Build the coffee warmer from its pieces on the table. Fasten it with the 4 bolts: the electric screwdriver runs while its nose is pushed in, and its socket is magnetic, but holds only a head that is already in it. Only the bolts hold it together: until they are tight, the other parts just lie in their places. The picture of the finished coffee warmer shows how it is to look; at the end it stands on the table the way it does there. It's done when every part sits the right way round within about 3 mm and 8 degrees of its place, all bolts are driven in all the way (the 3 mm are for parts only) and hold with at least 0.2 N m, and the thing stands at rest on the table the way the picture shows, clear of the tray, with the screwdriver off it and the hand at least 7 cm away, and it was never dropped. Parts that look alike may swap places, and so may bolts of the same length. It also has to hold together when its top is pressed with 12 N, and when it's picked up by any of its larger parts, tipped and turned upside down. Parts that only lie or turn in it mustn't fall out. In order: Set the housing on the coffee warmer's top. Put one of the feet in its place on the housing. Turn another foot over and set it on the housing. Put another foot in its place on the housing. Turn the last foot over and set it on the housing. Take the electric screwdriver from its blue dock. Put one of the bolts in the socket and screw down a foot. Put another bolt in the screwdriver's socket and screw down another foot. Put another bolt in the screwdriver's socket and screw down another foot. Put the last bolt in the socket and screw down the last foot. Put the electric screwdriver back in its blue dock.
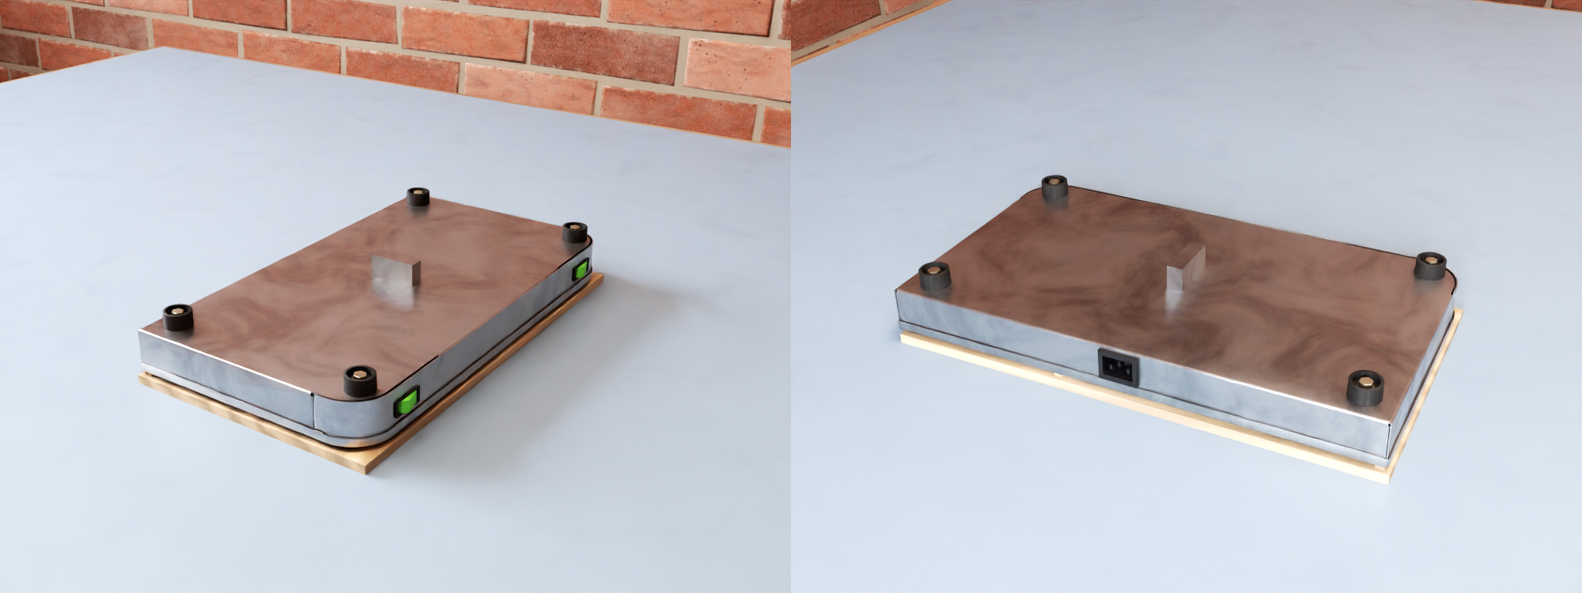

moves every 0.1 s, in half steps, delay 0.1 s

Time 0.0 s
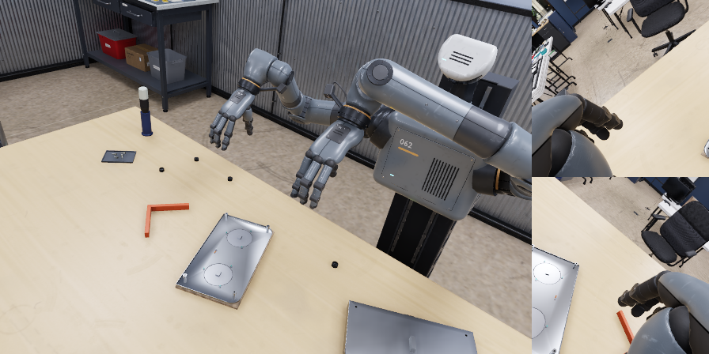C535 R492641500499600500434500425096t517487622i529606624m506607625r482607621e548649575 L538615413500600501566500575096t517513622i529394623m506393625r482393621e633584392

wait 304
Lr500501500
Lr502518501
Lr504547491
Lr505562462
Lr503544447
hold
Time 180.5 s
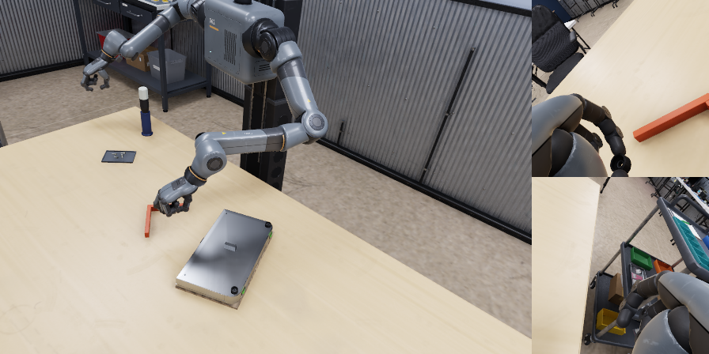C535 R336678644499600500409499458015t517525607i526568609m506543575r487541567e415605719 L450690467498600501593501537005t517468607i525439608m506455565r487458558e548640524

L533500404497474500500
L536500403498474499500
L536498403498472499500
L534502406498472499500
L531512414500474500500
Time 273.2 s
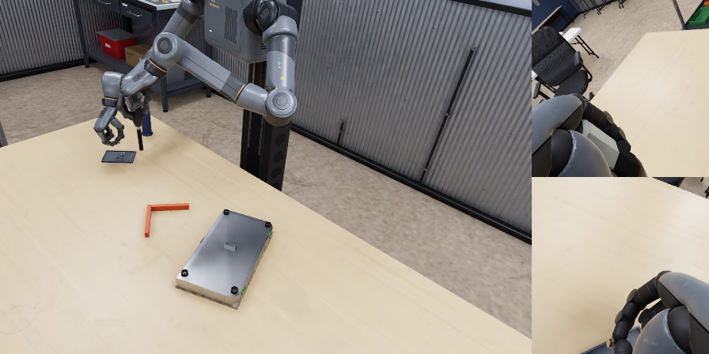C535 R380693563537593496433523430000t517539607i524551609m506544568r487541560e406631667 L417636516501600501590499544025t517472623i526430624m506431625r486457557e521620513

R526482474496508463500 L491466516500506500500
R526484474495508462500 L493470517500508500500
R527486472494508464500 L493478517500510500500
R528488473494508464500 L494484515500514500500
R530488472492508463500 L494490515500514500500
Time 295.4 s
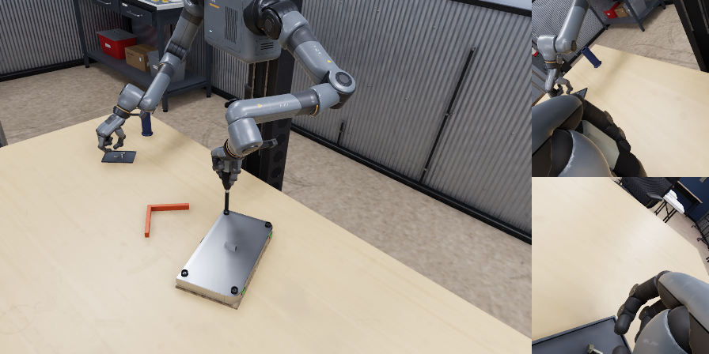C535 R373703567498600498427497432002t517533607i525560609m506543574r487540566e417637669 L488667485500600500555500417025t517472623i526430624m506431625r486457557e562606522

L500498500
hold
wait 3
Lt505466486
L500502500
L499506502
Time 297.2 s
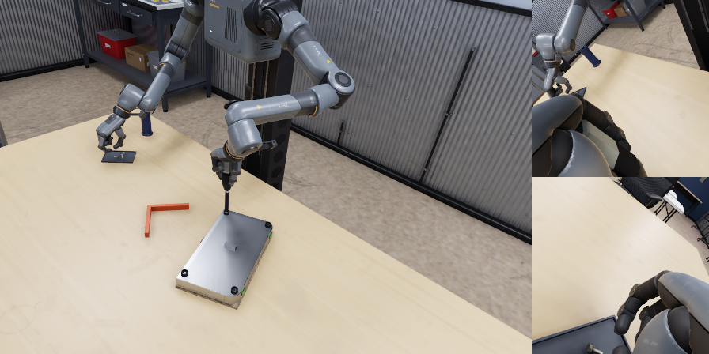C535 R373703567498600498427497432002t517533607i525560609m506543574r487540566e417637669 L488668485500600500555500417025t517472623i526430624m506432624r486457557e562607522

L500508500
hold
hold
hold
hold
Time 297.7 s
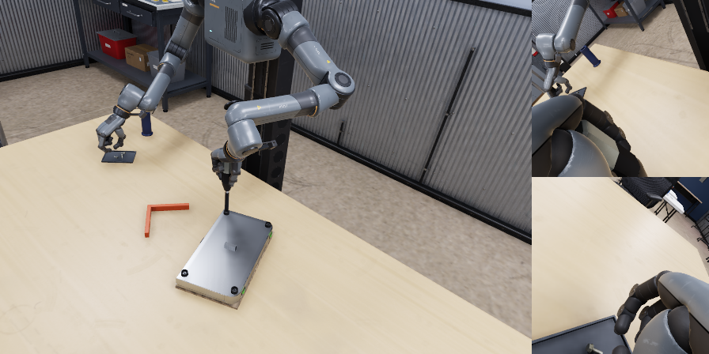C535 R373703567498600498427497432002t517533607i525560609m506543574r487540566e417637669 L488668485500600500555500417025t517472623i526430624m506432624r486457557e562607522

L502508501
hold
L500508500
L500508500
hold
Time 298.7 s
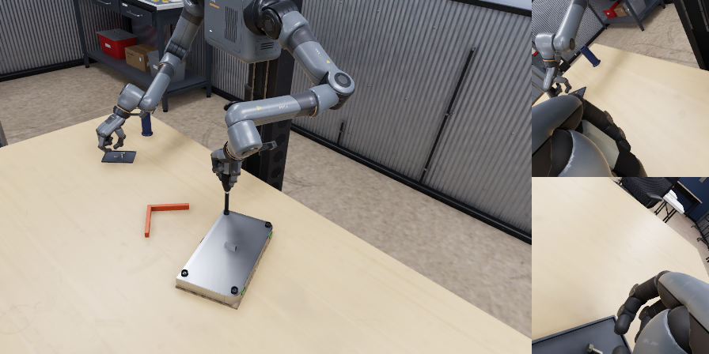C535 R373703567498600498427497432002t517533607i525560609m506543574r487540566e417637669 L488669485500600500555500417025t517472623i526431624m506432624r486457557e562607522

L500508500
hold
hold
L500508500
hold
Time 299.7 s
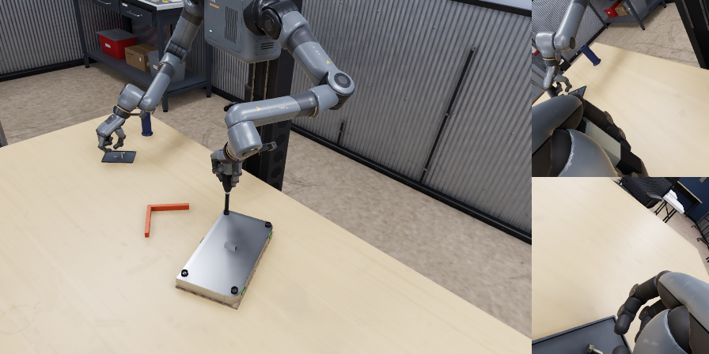C535 R373703567498600498427497432002t517533607i525560609m506543574r487540566e417637669 L488669485500600500556500417023t526472623i526431624m506434624r486457557e562607522

Lt493466486
L502508501t492466486i499519494m500514494
Li499519494
Lt501467486i499518494m500519493
L498508499500500500500i499517494m500520492
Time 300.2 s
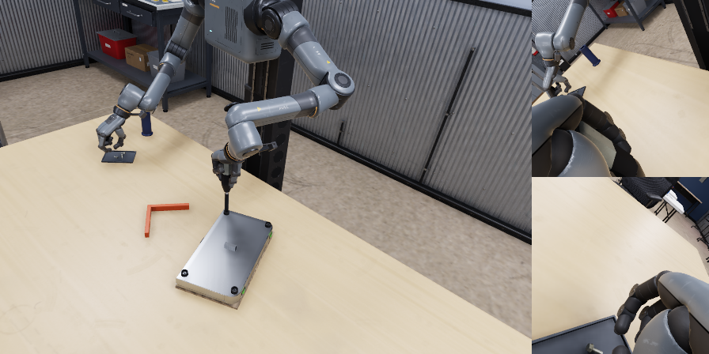C535 R373703567498600498427497432002t517533607i525560609m506543574r487540566e417637669 L488669485500600500556500417025t515472623i525432624m506429625r486457557e562607522

Lt505467486i499517494
L500502500i499517494
L500498500
L500494497t505466486
L500492497
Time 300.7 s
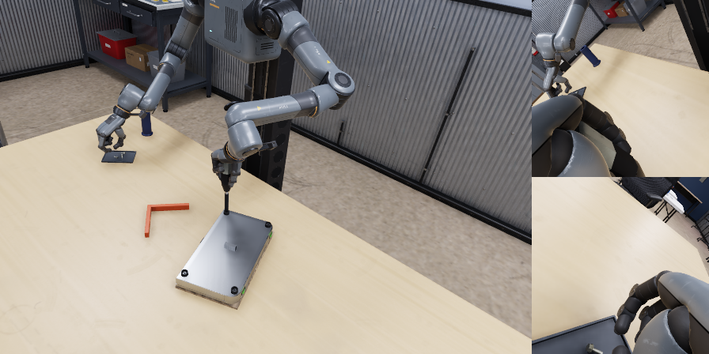C535 R373703567498600498427497432002t517533607i525560609m506543574r487540566e417637669 L488669485500600501556500417025t515472623i525432624m506429624r486457557e562607522

L500488500
L500484500
L499478502t505466486
L500474503
L500470500t506466486
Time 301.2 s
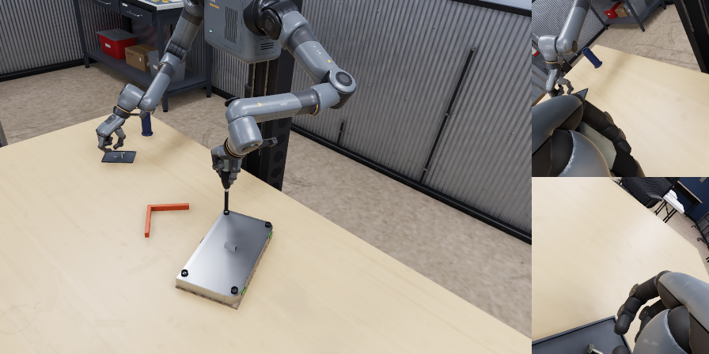C535 R373703567498600498427497432002t517533607i525560609m506543574r487540566e417637669 L488665485500600500556500417025t515472623i525432624m506430624r486457557e562606521

L500470500
L499478502
hold
hold
hold
L500498500
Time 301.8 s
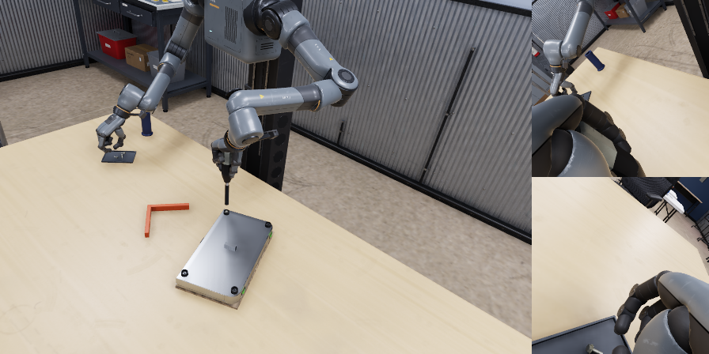C535 R373703567498600498427497432002t517533607i525560609m506543574r487540566e417637669 L488660485500600500556500417025t516472623i525432624m506430624r486457557e563604521

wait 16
Lt505466485
hold
hold
hold
hold
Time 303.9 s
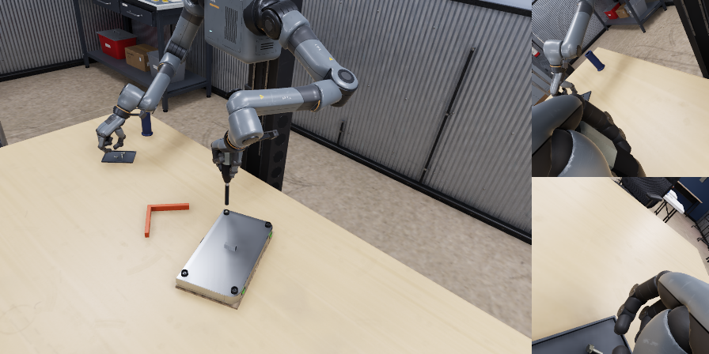C535 R373703567498600498427497432002t517533607i525560609m506543574r487540566e417637669 L488660485500600500556500417025t517472623i525432624m506430624r486457557e563604521

hold
hold
hold
hold
hold
hold
hold
hold
hold
Li499517495
Li499517495
hold
Li499517494
Li499517494
Lt504466486i499517494
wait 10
Li499517495
Li499517495
hold
Li499517494
Li499517494
Lt503466485i499517494
Li499517495
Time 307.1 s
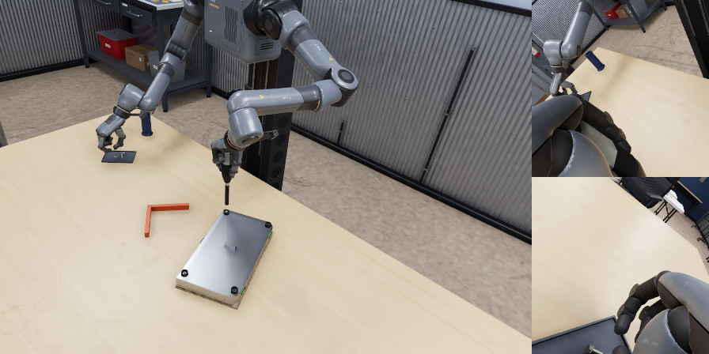C535 R373703567498600498427497432002t517533607i525560609m506543574r487540566e417637669 L488660485500600500556500417025t517472623i525432624m506430624r486457557e563604521

Li499517495
Li499517495
Li499517495
Li499517495
Li499517495
Li499517494
Li499517494
Li499517494
Li499517495
Li499517495
Li499517495
Li499517495
hold
Li499517494
Li499517494
Li499517494
Li499517495
Li499517495
Li499517495
Li499517495
Li499517494
Li499517494
Li499517494
Lt504466486i499517495
Li499517495
Li499517495
Li499517494
Li499517494
Li499517494
Li499516494
R502502501500498500500 Li499516495
R503506500500496500500 Li499516495
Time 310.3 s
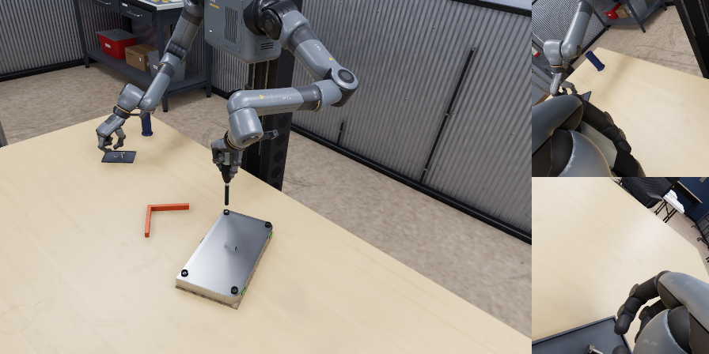C535 R373703567498600498427497432002t517533607i525560609m506543574r487540566e417637669 L488660485500600500556500417025t517472623i525432624m506430624r486457557e563604521

R503510500500494500500 Li499517495
R504510498500494500500 Li499517495
R504508498500494500500 Li499517495
R504508498500494500500 Li499517495
R503510500500494500500 Lt505466485i499517494
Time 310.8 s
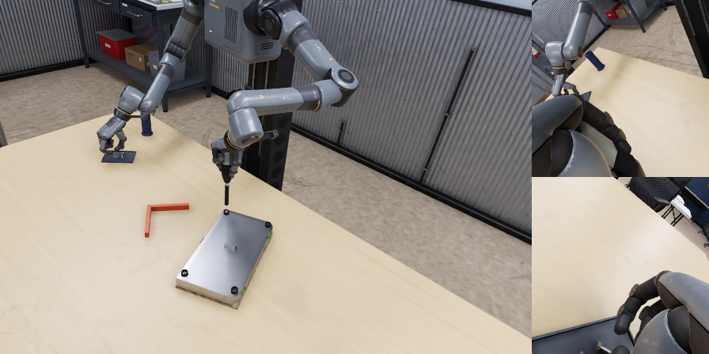C535 R374705566498600498430497428002t517533607i525560609m506543574r487540566e417637669 L488660485500600500556500417025t517472623i525432624m506430624r486457557e563604521

R503510500500494500500 Li499517494
R503508500 Li499517494
R503508500500498500500
R503508500 Lt504466485
R500508500
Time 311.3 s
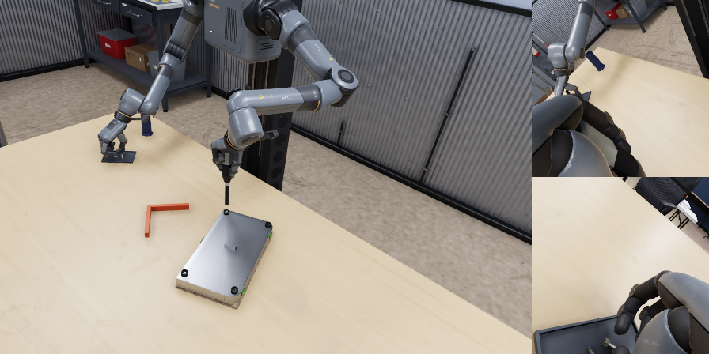C535 R375708566498600498433497426002t517533607i525560609m506543574r487540566e416637668 L488660485500600500556500417024t518472623i525432624m506430624r486457557e563604521

R500508500
R500508500 Li499517495
R500508500 Li499517495
R500508500 Li499517495
R502508501 Li499517494
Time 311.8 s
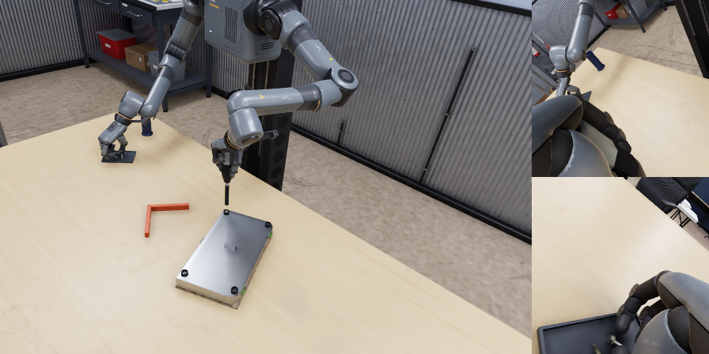C535 R375710566498600498433497426002t517533607i525560609m506543574r487540566e417637667 L488660485500600500556500417024t518472623i525432624m506430624r486457557e563604521

R500508503 Lt503466485i499517494
R499500502 Li499517494
Ri500499500 Li499517495
R500500500i500499500 Li499517495
Li499516495
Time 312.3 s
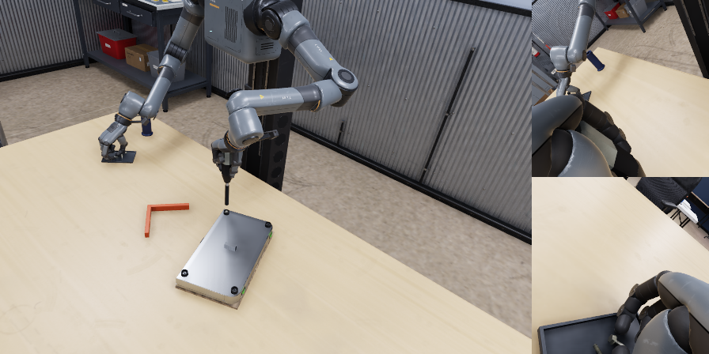C535 R375710565498600498433497426002t517533607i525560609m506543574r487540566e417638667 L488660485500600500556500417024t517472623i525432624m506430624r486457557e563604521

Li499517495
Li499517495
R499500502 Li499517495
R499500502 Li499517495
R499502502 Li499517495
Rt500503500i500496500 Li499517495
Rt500504500i499495500 Li499517495
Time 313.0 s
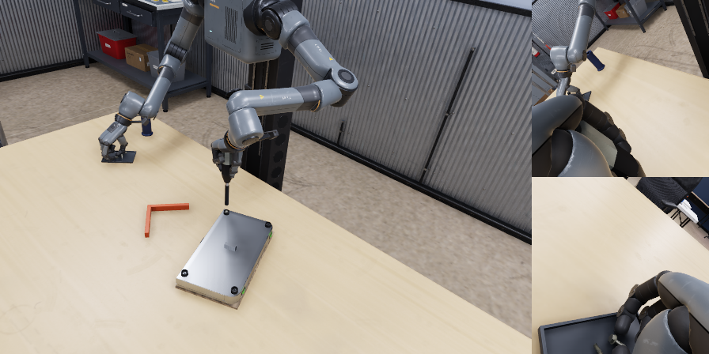C535 R375711566498600498433497426001t517533607i525559609m506543574r487540566e417638667 L488660485500600500556500417024t517472623i525432624m506430624r486457557e563604521

Ri499495500 Li499517494
Rt500503500i499495500 Li499517494
Rt500503500i500496500 Li499517495
Li499516495
R500500503t500499500i500499499 Li499516495
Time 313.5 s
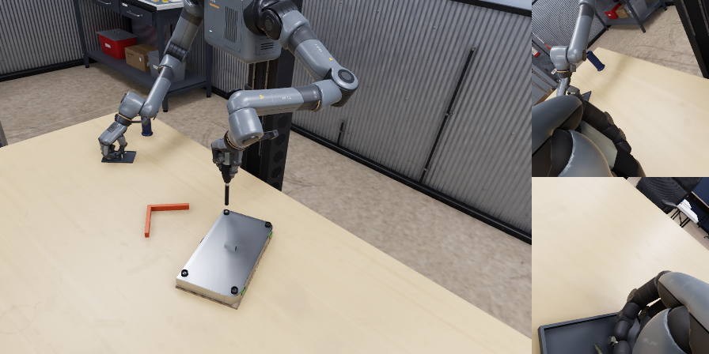C535 R375711566498600498433497426000t517538607i524552609m506543574r487540566e417638667 L488660485500600500556500417024t517472623i525432624m506430624r486457557e563604521

R502492501t501502499i500497498m500500499r500500499 Li499517495
R500484500m500500497r500500497 Li499517495
R500474500t501503498i500497498 Li499517495
R500472500i500497498m500500497r500500497 Li499517495
R500472500m500500497r500500498 Li499517495
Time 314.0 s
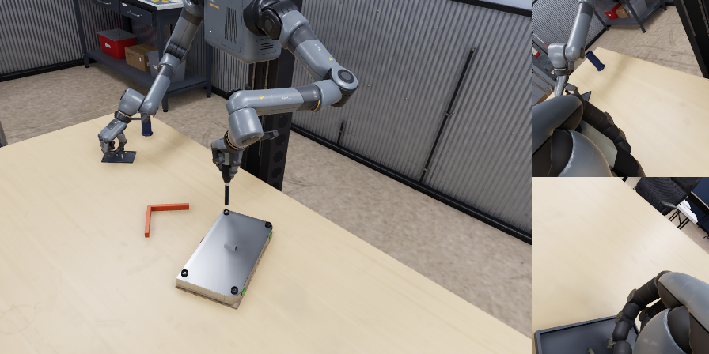C535 R375708566498600498433497426000t517538607i524551609m506543572r487540564e417637668 L488660485500600500556500417024t517472623i525432624m506430624r486457557e563604521

R500476500500498500500m500500497r500501498 Li499517495
Rt501503499r500501498 Li500517494
R500496500 Li500517494
Rm500501499 Li500517495
Li500516495
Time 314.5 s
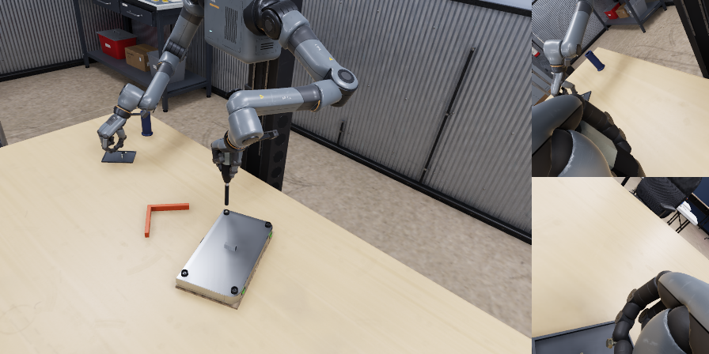C535 R375703566498600498434497425000t517538607i524551608m506543568r487541561e415636670 L488660485500600500556500417024t517472623i525432624m506430624r486457557e563604521

Li500516495
Li500517495
Li500517495
Li500517495
Li500517495
Li500517495
Li500517495
Li500517495
Li500517495
Li500517495
Li500517495
Li500517495
Li500517495
Li500517495
Li500517495
Li500517495
Li500517495
Li500517495
Li500517495
Li500517495
Li500517495
Li500517495
Li500517495
Li500517495
Li500517495
Li500517495
Li500517495
Li500517494
Li500517494
Li500517495
Li500516495
Li500516495
Li500516495
Li500517495
Li500517495
Rt500503499 Li500516495
Li500517495
R501496498498500499500 L499494502t503466486i500517495
R509486491497502493500 L493486507i500517495
R513476485499504484500 L485474511i500517495
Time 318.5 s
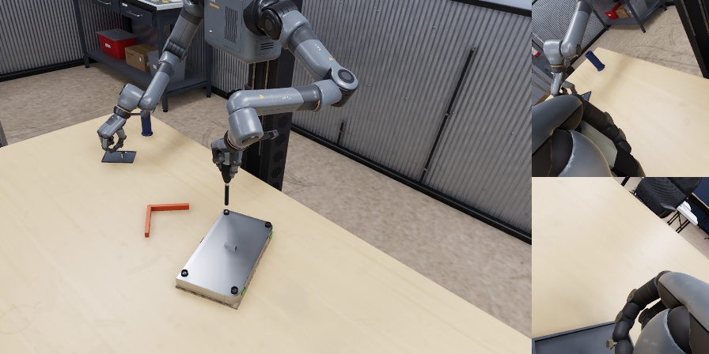C535 R375703565499600498434497425000t517539607i524551608m506544568r487541560e415636670 L488660485500600500556500417024t517472623i525432624m506430624r486457557e563604521

R514474483500506476500 L474460516i500516495
R513476485500506468500 L465450519i500516495
R514478483498506464500 L460442523i500516495
R514478483498506464500 L459438527i500516495
R516478484498506464500 L459436527i500516495
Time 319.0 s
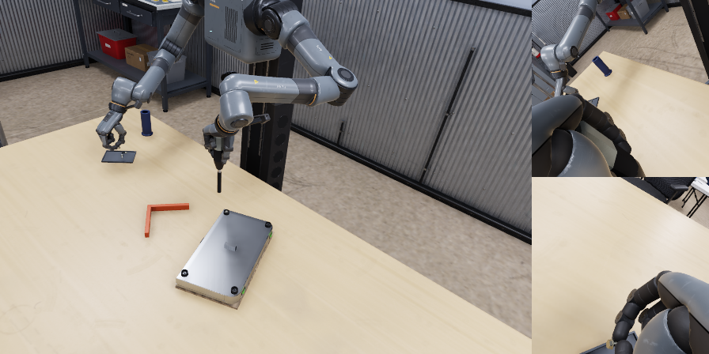C535 R380697561521598496431512429000t517539607i524551608m506544568r487541560e412635666 L480650490500600500556500417025t516472623i525432624m506430624r486457557e562603519

R517478483496508463500 L460438526i500516495
R517478483496508463500 L460440526t504466486i500516495
R518482481496506463500 L457444526i500516495
R518484481495506465500 L452450530502496501500i500516495
R519484479495506465500 L447456534500494500500i500516495
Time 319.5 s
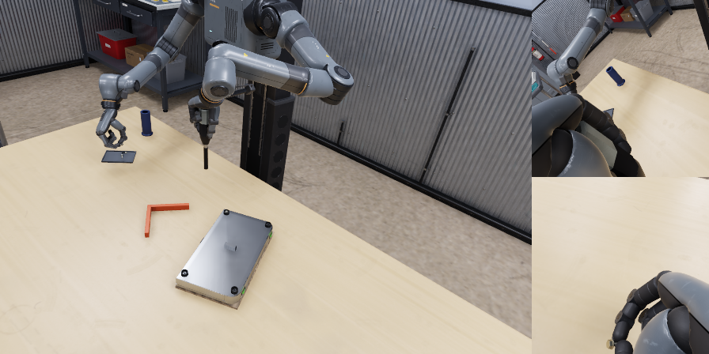C535 R386691556552585491434533432000t516539607i524551608m506544568r487541560e408634662 L469634497501600500556500417024t516472623i525432624m506430624r486457557e557600514

R521484481494506464500 L442464537500492500500i500516495
R522484479493506465500e495498482 L438474540500490503500i500516495
R522486479493506465500 L435484540500488503500i500516495
R525486478493506465500t502502499 L434490539499486502500i500516495
R525488478493506465500 L434494539499486502500i500516495
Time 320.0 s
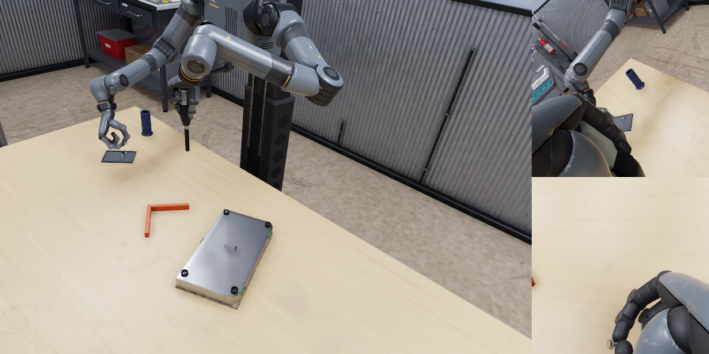C535 R392686550576563483444549433000t516539607i524551608m506544568r487541560e408634656 L454626506501600500562500422024t516472623i525432624m506430624r486457557e548599508

R525486478493508465500 L435498540500486503500t505466486i500516495
R525486478493508465500 L437498541500484503500i500516495
R525486478493506465500 L437498541500484503500t505466485i500516494
R525486478493506465500 L435498540499486502500i500516494
R526486477491506464500 L435498540499486502500i500516495
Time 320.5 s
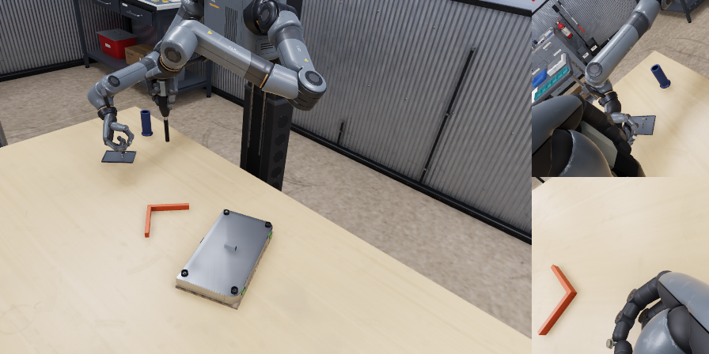C535 R399682544589537475456560433000t517539607i524551608m506544568r487541560e410635651 L438626516501600500571500430024t517472623i525432624m506430624r486457557e536602504

R526486477491506464500 L435498540500486503500i500516495
R526486477493506465500 L435500540500486503500i500516495
R528486478494508467500 L437506541499486502500i500516495
R526486477495506469500 L441510539499488502500t503466486i500516495
R524486480495504479500 L450516533i500516495
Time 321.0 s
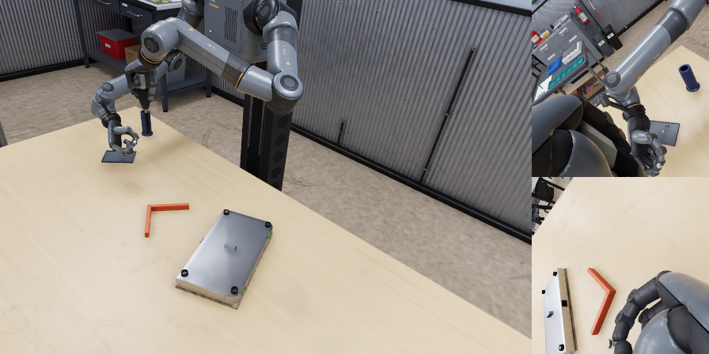C535 R406676537594501467475567430000t517539607i524551608m506544568r487541560e415637644 L419627527501600500581499441024t518472623i525432624m506430624r486457557e521605503

R519486484497502490500e500500497 L461520524500496503500i500516495
L475518514i500516495
R504498498 L486510510i500516495
L494504505i500516495
Li500516495
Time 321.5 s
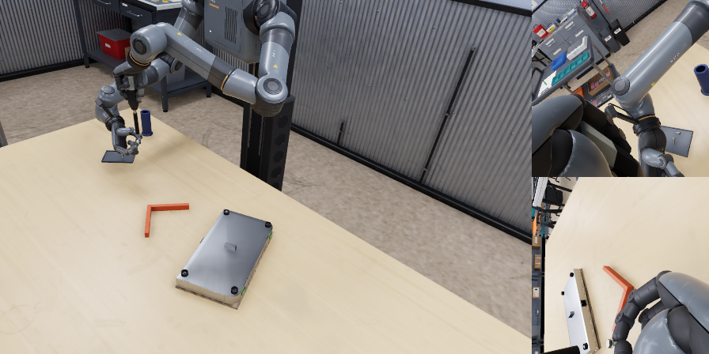C535 R410674533593491466480567429000t517539607i524551608m506544568r487541560e415637643 L410631533500600500583500444024t517472623i525432624m506430624r486457557e513608504

Li500516495
Li500516495
Li500516495
Li500516495
Li500516495
Li500516495
Li500516495
Li500516495
Li500516495
Li500516495
Li500516495
Li500516495
Li500516495
Li500516495
Li500516495
Li500516495
Li500516495
Li500516495
Li500516495
Li500516495
Li500516495
Li500516495
Li500516495
Li500516495
Li500516495
Li500516495
Li500516495
Li500516495
Li500516495
Li500516495
Li500516495
Li500516495m499520492
Li500516495m499520492
Li500516495m499520492
Li500516495m499520492
Li500516495m499520492
Li500516495m499520492
Li500516495m499520492
Li500516495m499520492
Li500516495m499520492
Li500516495m499520492
Li500516495m499520492
Li500516495m499520492
Li500516495m499520492
Li500516495m499520492
Li500516495m499520492
R499498502 L500500500i500516495m499520492
R499496502503500500500 L502508501i500516495
R502494501504500498500 L502514501i500516495
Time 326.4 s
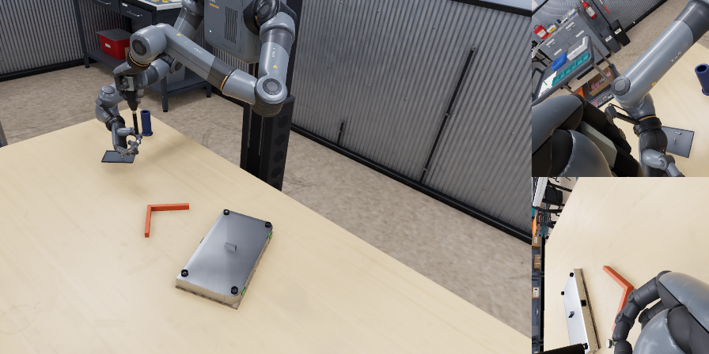C535 R410674533593491466480568429000t517539607i524551608m506544568r487541560e415637643 L409632533500600500583500444024t517472623i525432624m506430624r486457557e513609504

R502492501504500498500 L502512501i500516495
R499492502506500499500 L500508500i500516495
R499492502506500499500 L500506500i500516495
R502494501 Li500516495
Li500516495
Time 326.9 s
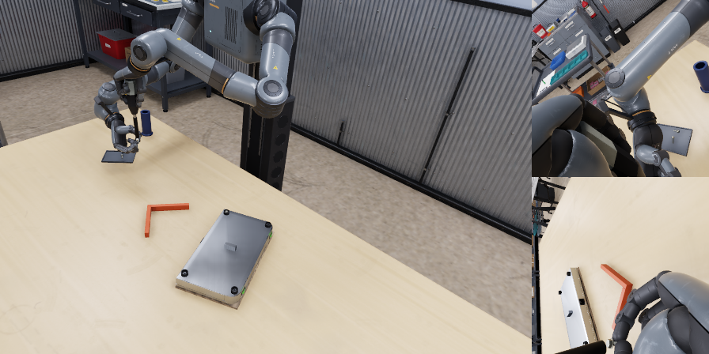C535 R410672534593492465481571432000t517539607i524551608m506544568r487541560e415637644 L409635533500600500583500444024t517472623i525432624m506430624r486457557e513610505

Li500516495
R500498500 Li500516495
Ri500496498 Li500515495
L500498500i500515495
L500500500i500516495
Rt501503499i500497498 L502502501t503466485i500515495
L502502501i500515495
L502502501i500515495
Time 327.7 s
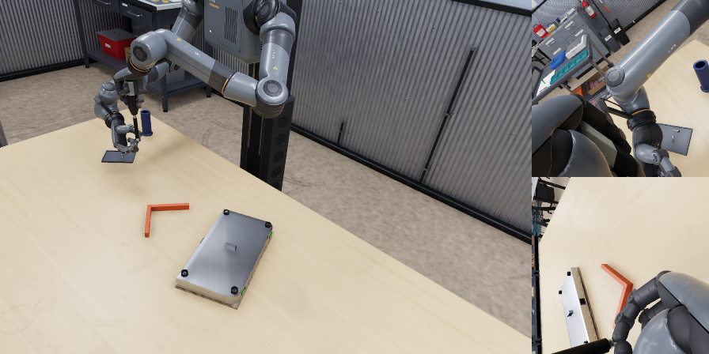C535 R410672534593491465481571432000t517538607i524551608m506544568r487541560e415637644 L409635533500600500583500444024t517472623i525432624m506430624r486457557e514610505

Li500515496m499520492
L500500500i500515496m499520492
L501498498i500515496m499520492
L500498497i500515495
Li500515495
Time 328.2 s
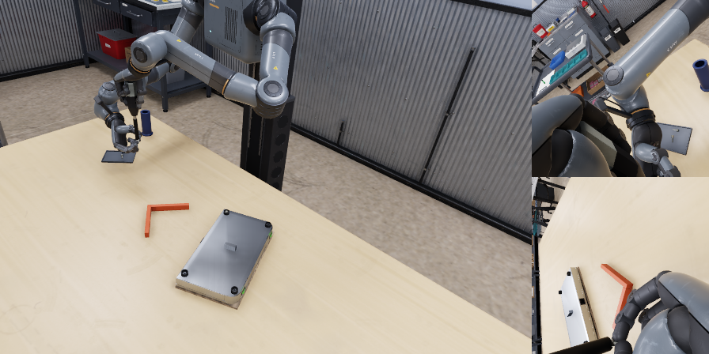C535 R410672534593491465481571432000t517538607i524551609m506544568r487541560e415637644 L409636533500600500583500444024t517472623i525432624m506430625r486457557e514610505

L501498498i500515495
R500500500497500500500 L501498498i500515495
R501500498490500503500 Li500515495
R500500497484500506500 L500500500i500515495
R500500497481500506500 Li500515495
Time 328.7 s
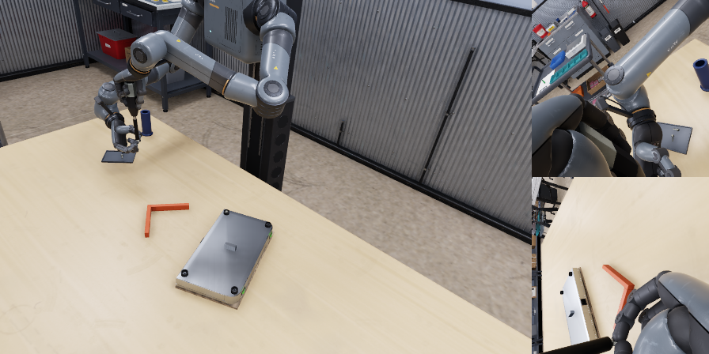C535 R410672533593491465481570431000t517538607i524551609m506544568r487541560e415637643 L409636533500600500583500444024t517472623i525432624m506430625r486457557e514610505

R500500497481500506500 L500500503i500515495
R501500498482500505500e498498496 Li500515495
R500500500482500505500 Li500515495
R498500499485500504500e492496497 L500498503i500515495
L500496503i500515495
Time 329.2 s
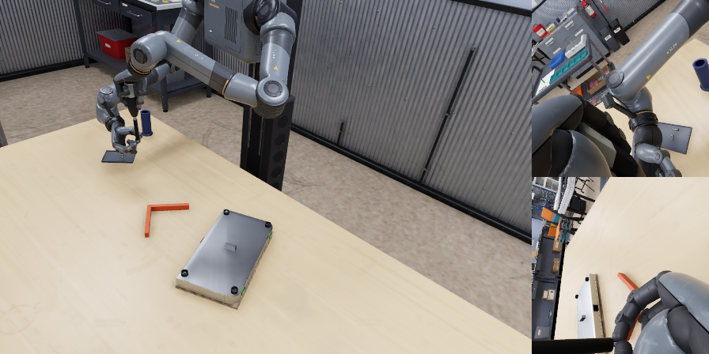C535 R410672533594490467478555419000t517539607i524551609m506544568r487541560e416637642 L409637533500600500583500444024t516472623i525432624m506430625r486457557e514610505

L502494501i500515495
L500492500i500515495
Li500515495m499520491
Lt504466485i500515495m499520491
Li500515495m499520491
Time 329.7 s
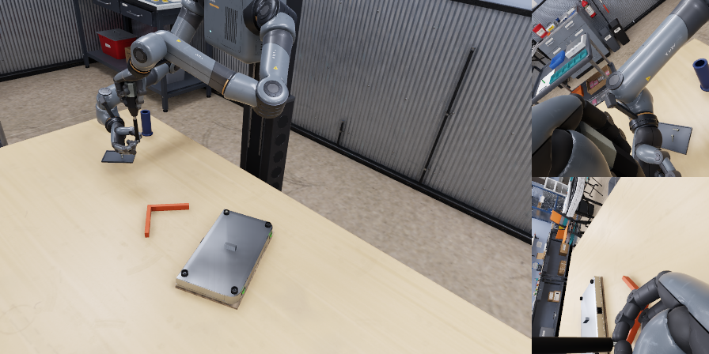C535 R410672532594490468477552418000t517538607i524551609m506544568r487541560e415637642 L409636533500600500583500444024t516472623i525432624m506430625r486457557e514610505

Li500515495
Li500515495
Li500515495
L502496501t505466485i500515495
Li500515495
Li500515495
R500502503t501502499 Li500515495
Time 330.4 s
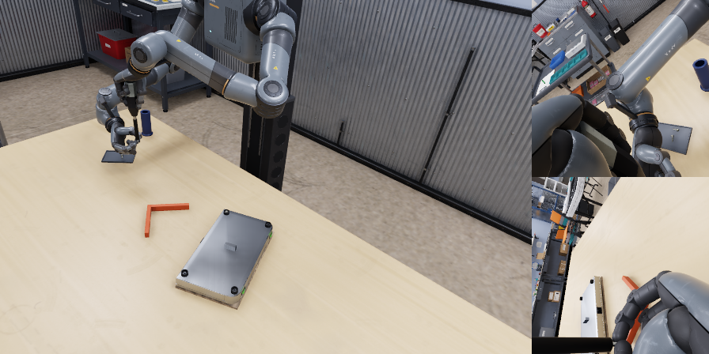C535 R410672532594490468477552418000t517538607i524551609m506544568r487541560e415637642 L409636533500600500583500444024t517472623i525432624m506430624r486457557e514610505

Rt500501500i500499500 Li500515495
Rt500499500i500501500 Li500515495
Rt500499500 Li500515495
Rt500498500i500502500 Li500515496m499520492
Rt500497500i500503500 Li500515496m499520492
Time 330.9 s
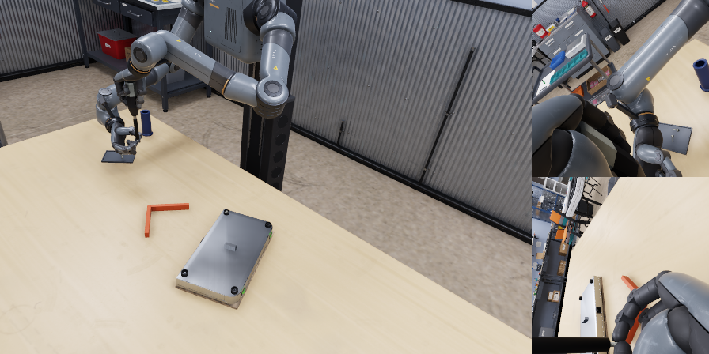C535 R410672533594490468477552418000t517537607i524552609m506544568r487541560e415637642 L409636533500600500583500444024t517472623i525432624m506430624r486457557e514610505

Rt500495500i501507500m500500501r500500501 Lt503466485i500515495
Ri501507500m500500504r500499503 Li500515495
Rm500500505r500499505 Li500515495
Rm500500505 Li500515495
R500500500i500501500r500500503 L500496500i500515495m499520491
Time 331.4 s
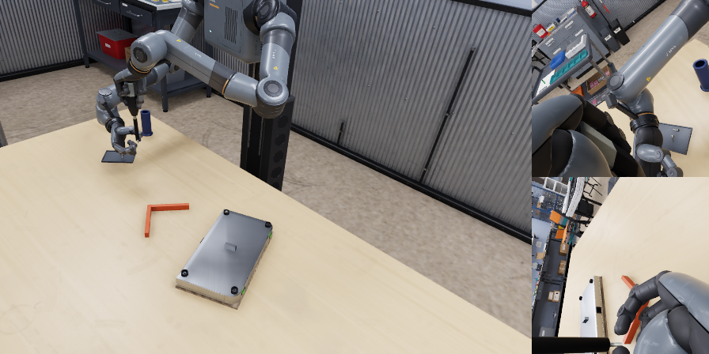C535 R410672533594490468477552418003t517532607i525560609m506544572r487540564e415637642 L409636533500600500583500444024t517472623i525432624m506430624r486457557e514610505

R485504504502498501500 L503482495i500515495m499520491
R468510511500496503500m500500501 L509470484500496500500i500515495
R463514518498488510500 L523478457500490500500i500515496
R466516520495478518500 L539496430500482500500i500515496m499520492
R476514517494474523500 L548506414500478500500i500515496
